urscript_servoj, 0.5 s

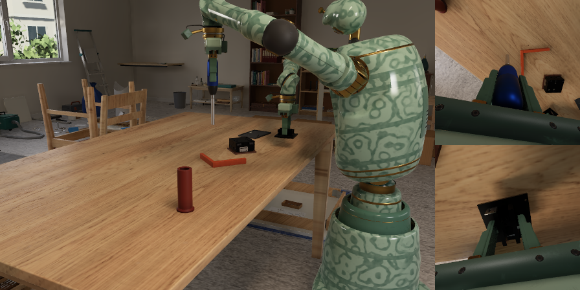R joints 113 23 -108 126 -118 88 74, 378 -65 69, 0 -1 -100, 3 -100 1, 35. L joints 149 60 -113 92 -119 134 10, 497 388 321, 0 1 -100, 50 -87 -1, 34. Torso joints 209. Base. Camera -71 1533 427, 42 -87 -25, -90 -43 0
servoj([1.9714, 0.4044, -1.8881, 2.1970, -2.0583, 1.5281, 1.3000]) # right
rq_move(173) # right
servoj([2.5922, 1.0554, -1.9690, 1.6010, -2.0708, 2.3427, 0.1777]) # left
rq_move(175) # left
set_torso([0.209])
set_base([0.000, 0.000, 0.0000])

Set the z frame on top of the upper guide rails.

servoj([2.0400, 0.2336, -1.8374, 1.8766, -1.8891, 1.5501, 0.8130]) # right
rq_move(196) # right
servoj([2.5942, 1.0549, -1.9686, 1.6012, -2.0705, 2.3446, 0.1772]) # left
rq_move(255) # left
